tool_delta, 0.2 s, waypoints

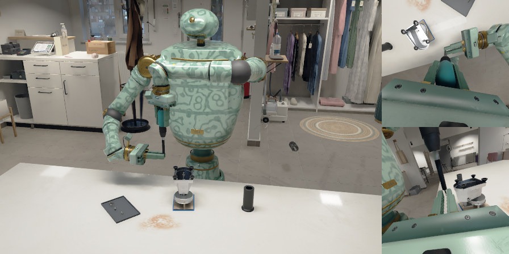R -122 587 1236, 98 0 -19, -19 0 -98, 8. L -114 440 1233, 0 100 0, -76 0 65, 34. Base. Camera 735, 0 35 94, 100 0 0

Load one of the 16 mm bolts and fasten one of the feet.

R501500499500500500501 L500500499499500500490 B500500500
